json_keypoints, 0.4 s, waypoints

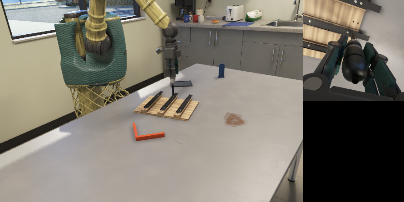R 579 -431 941, 3 2 -100, 28 96 3, 33. Base. Camera 678 -1735 1374, -16 89 -42, 99 15 -6
{"arm": {"points": [575.6, -433.2, 1060.7, 571.5, -456.1, 940.0, 586.4, -405.1, 941.5]}, "base": [0.0, 0.0, 0.000]}

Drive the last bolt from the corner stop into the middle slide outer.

{"arm": {"points": [576.0, -433.1, 1058.6, 573.3, -451.4, 938.0, 585.4, -409.9, 939.3]}}
